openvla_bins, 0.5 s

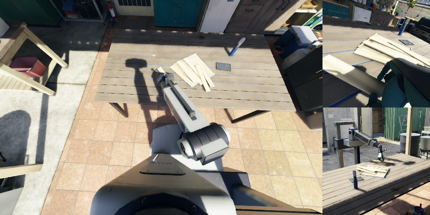R 57 -265 1011, -17 8 98, 85 -49 18, 13, tips 17 24 105, 18 71 105, 7 33 70, -8 29 64, -17 31 57. Base. Camera 884, 0 -36 -93

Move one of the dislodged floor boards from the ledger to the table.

124 136 140 129 128 126 0 128 128 128 128 128 128 128 128 128 128 128 128 128 128 128 128 128 128
